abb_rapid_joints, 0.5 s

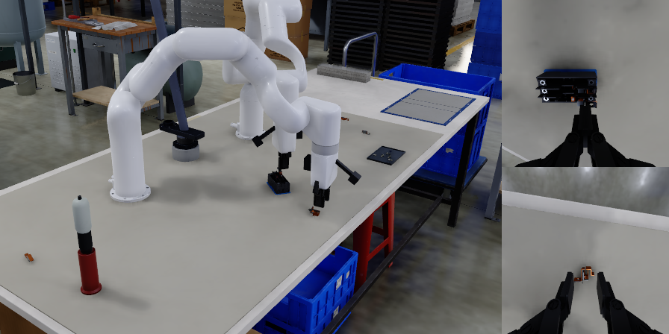R joints 45 38 -27 95 25 52 -1, 609 -89 67, -1 6 -100, 15 -99 -6, 33. L joints 33 11 8 131 -3 39 -84, 403 29 79, 0 1 -100, -79 61 0, 0. Camera 1234 -1352 788, -52 75 -41, 82 58 2
T_ROB_R: MoveAbsJ [44.7,38.4,-26.7,94.9,24.9,51.9,-1.1], vmax, fine, tool0;
T_ROB_R: g_MoveTo 33.3;
T_ROB_L: MoveAbsJ [33.4,11.0,8.1,130.6,-3.3,38.7,-83.7], vmax, fine, tool0;
T_ROB_L: g_MoveTo 0.0;

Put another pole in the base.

T_ROB_L: MoveAbsJ [33.4,11.6,8.1,130.8,-3.5,37.8,-83.6], vmax, fine, tool0;
